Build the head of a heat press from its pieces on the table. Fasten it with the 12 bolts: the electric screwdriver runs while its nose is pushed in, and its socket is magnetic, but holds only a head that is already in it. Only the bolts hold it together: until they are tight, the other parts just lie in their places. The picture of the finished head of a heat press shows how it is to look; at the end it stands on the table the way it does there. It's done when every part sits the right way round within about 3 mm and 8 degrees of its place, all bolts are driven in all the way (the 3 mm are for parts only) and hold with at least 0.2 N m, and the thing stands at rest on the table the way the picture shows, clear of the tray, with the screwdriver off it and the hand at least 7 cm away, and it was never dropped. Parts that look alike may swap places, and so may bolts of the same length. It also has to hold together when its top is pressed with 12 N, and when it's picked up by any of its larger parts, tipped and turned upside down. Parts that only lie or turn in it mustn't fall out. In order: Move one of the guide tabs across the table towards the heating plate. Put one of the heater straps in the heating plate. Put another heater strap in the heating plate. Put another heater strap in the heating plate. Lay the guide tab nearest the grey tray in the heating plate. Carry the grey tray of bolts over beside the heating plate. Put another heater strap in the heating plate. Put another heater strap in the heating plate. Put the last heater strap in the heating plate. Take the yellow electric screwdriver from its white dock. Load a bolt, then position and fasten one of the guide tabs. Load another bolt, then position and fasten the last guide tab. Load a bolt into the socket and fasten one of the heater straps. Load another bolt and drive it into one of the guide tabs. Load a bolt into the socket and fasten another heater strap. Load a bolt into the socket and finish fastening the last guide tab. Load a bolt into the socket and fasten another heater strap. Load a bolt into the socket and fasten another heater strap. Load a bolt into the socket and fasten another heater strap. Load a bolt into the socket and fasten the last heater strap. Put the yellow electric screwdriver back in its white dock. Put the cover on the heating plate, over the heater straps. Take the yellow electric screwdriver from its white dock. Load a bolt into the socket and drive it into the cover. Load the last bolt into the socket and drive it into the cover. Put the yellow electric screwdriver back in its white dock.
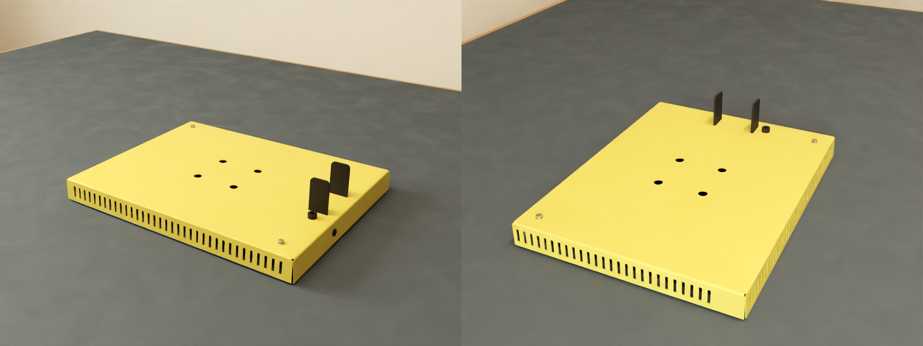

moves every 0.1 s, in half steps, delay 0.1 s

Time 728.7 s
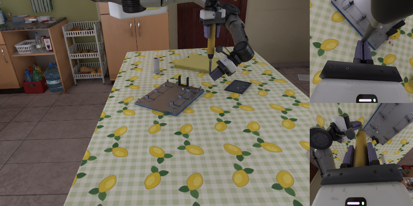C527 R562564531500600500402500482031e481519529 L565612532423563492490500599002e599555612

R502498501500526500500
R500498500500526500500
R500498500501528498500
R500498500500528500500
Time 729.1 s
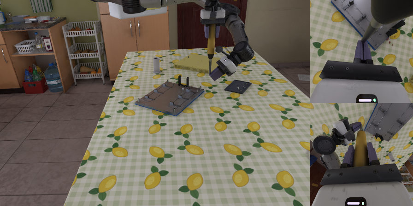C527 R562564532500600501400500501031e481520529 L565612532423563492490500599001e599555612

R500498500500526500500
R500498500500526500500
R501498498500526500500
R501498498500526500500
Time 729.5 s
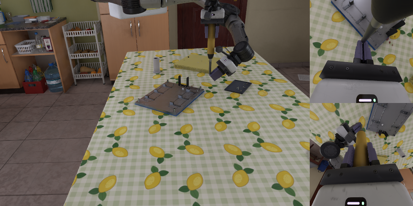C527 R562564532500600500402500521031e481520529 L565612532423563492490500599002e599555612

R501498498500526500500
R500498500500528500500
R500498500500528500500e500496500
R500498500500526500500
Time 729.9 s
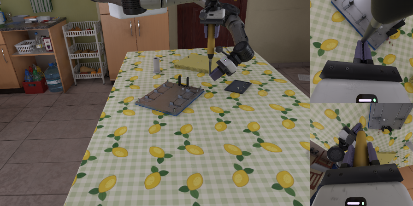C527 R562564532500600501408500539031e481521530 L565612532423563492490500599002e599555612

R501498498500526500500
R501500498500526500500
R500498500500528500500
R500498500500526500500
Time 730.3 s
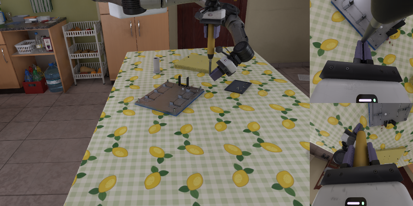C527 R562564532500600501417500556031e481521530 L565613532423563492490500599002e599555612

R501498498500518500500
hold
hold
hold
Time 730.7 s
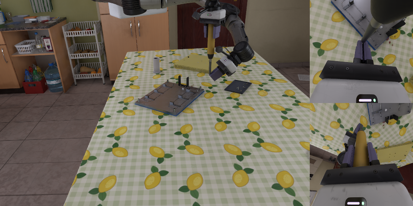C527 R562564532500600501424499565031e481521530 L565612532423563492490500599002e599555612

R500498500
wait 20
R498498499
R495498497
R500500500
R506500506
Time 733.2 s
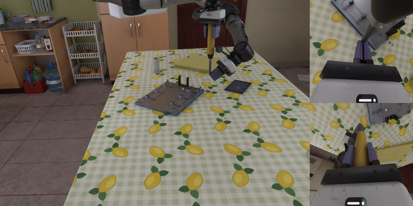C527 R562564532501600501424500565031e480521529 L565612532423563492490500599002e599555612

R507500504
R499498495
hold
R498500499
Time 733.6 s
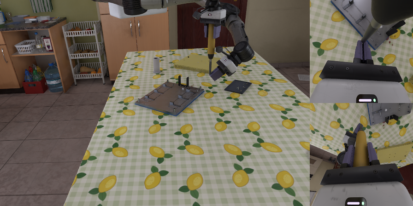C527 R563564532500600500424499565031e481521530 L565613532423563492490500599002e599555612

R502500504497492501500
R502498504497480501500
R500498500500474500500
R499498497500474500500e499492497
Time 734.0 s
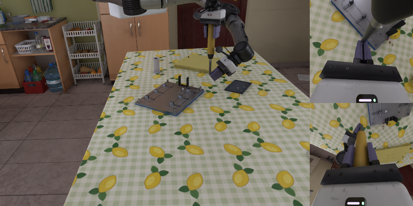C527 R562564532500600501420500560031e481521530 L565613532423563492490500599002e599555612

R501498498500474500500
R500498500500474500500
R500496500500472500500
R500500500500472500500
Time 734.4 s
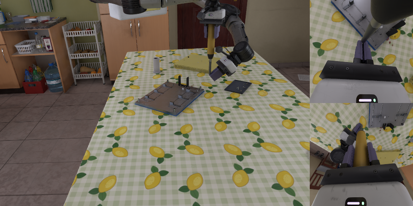C527 R562564532500600501410500543031e481520529 L565612532423563492490500599002e600556613

R500500500500474500500
R500498500500474500500
R500498500500474500500
R500498500500472500500
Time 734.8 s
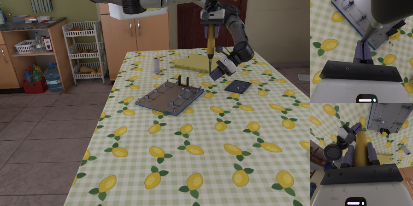C527 R562564532500600501403500525031e481520529 L565612532423563492490500599002e600556613

R500498500500472500500
R500498500500474500500
R500498500500474500500
R500498500500472500500e498492499
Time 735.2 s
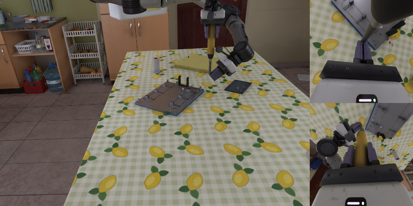C527 R562564532500600501400499505031e481520529 L565612532423563492490500599002e600556613

R501498498500472500500
R501498498500474500500
R500498500500474500500
R500498500500474500500
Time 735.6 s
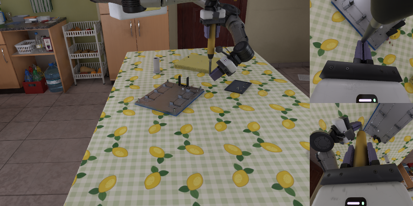C527 R562564531499600500401499486031e481519529 L565612532423563492490500599001e600555613

R500498500500482500500
hold
hold
hold
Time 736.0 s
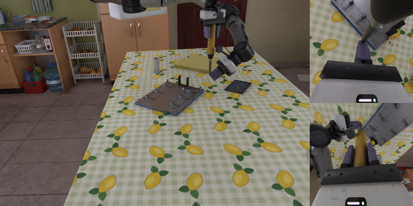C527 R562564531499600501404499473031e481519529 L565612532423563492490500599000e600555613

hold
hold
hold
hold
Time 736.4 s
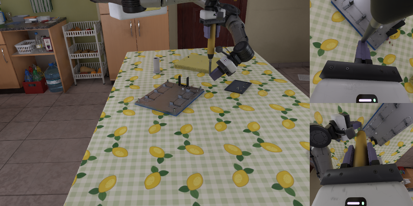C527 R562564531499600500404499473031e481519529 L565612532423563492490500599000e600555613

hold
hold
hold
hold
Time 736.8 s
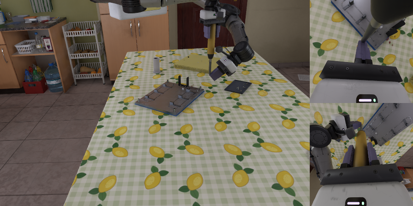C527 R562564531499600500404499473031e481519529 L565612532423563492490500599000e600555613

hold
hold
R501498498501500498500
hold
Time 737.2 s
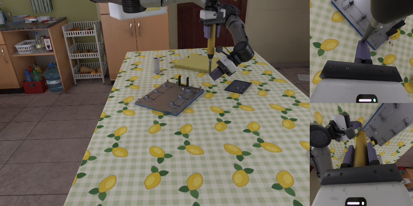C527 R562564531499600500404499473031e481519529 L565612532423563492490500599000e600555613

hold
hold
hold
R500498500
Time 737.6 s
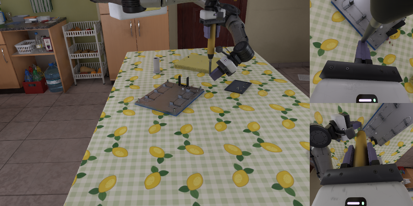C527 R562564531499600501404500473031e481520529 L565612532423563492490500599000e600555613

hold
hold
hold
hold
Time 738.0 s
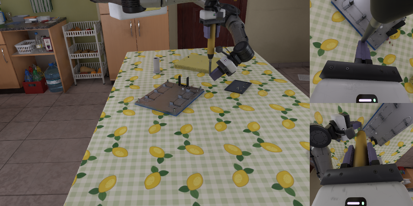C527 R562564531499600501404500473031e481520529 L565612532423563492490500599000e600555613

hold
hold
hold
hold
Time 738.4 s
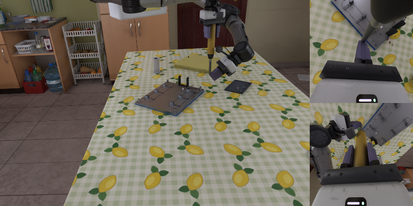C527 R562564531500600501404500473031e481520529 L565612532423563492490500599000e600555613

hold
L500500500500500500527
hold
hold
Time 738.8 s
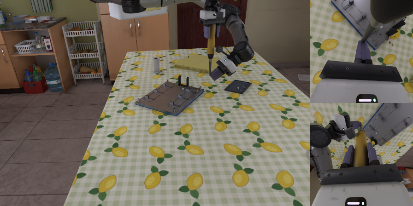C527 R562564531499600501404500473031e481520529 L565612532423563492490500599000e600555613

hold
hold
hold
hold
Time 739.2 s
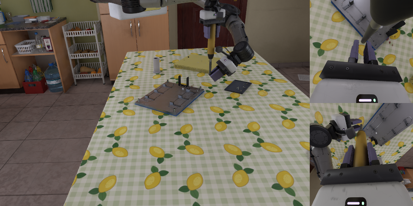C527 R562564531500600501404500473031e481520529 L565612532423563492490500599017e600555613

hold
hold
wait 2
R500494500 L504500500
R500490500 L511498502
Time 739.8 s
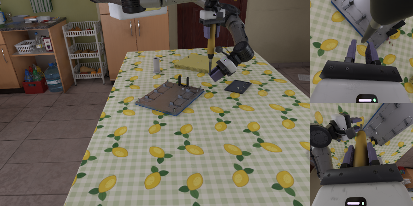C527 R562564531500600501404500473031e481520529 L565612532423563492490500599027e600555613

R500486500 L520494502
R503486499 L526490504
R503490499 L522490502
L516492500
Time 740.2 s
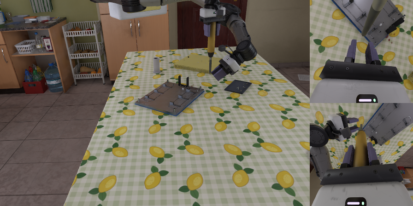C527 R562562531500600501404500473031e481519529 L569611533423563492490500599027e601555613

hold
hold
hold
hold
hold
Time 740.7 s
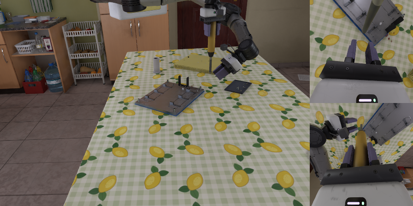C527 R563562531500600501404500473031e481518529 L571611533423563492490500599027e601554614

hold
hold
hold
hold
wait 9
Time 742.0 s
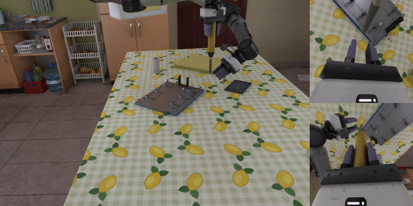C527 R563562531500600501404500473031e481518529 L571611533423563492490500599027e601554614

hold
hold
hold
hold
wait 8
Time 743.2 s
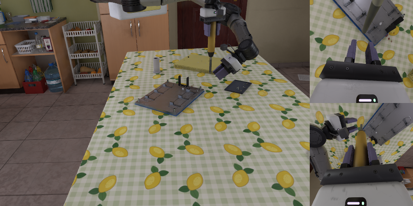C527 R563562531500600501404500473031e481518529 L571611533423563492490500599027e601554614

hold
hold
hold
hold
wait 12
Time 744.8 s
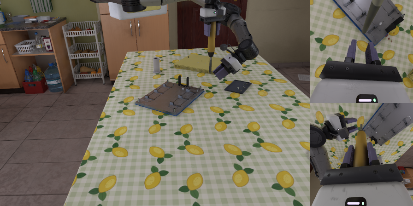C527 R563562531500600501404500473031e481518529 L571611533423563492490500599027e601554614

hold
hold
hold
hold
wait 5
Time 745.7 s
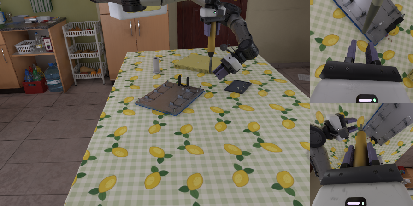C527 R563562531500600501404500473031e481518529 L571611533423563492490500599027e601554614

hold
hold
hold
hold
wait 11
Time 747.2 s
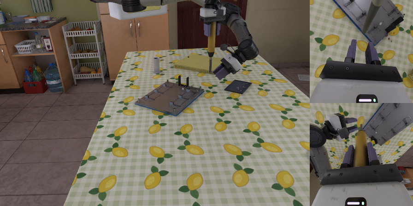C527 R563562531500600501404500473031e481518529 L571611533423563492490500599027e601554614

hold
hold
hold
hold
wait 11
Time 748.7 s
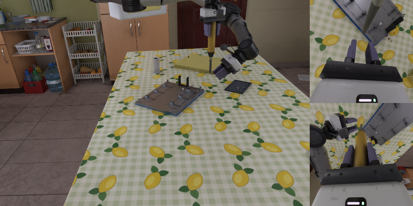C527 R563562531500600501404500473031e481518529 L571611533423563492490500599027e601554614

hold
hold
hold
hold
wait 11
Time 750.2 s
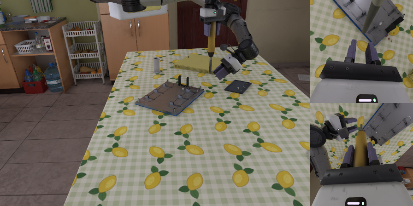C527 R563562531500600501404500473031e481518529 L571611533423563492490500599027e601554614

hold
hold
hold
hold
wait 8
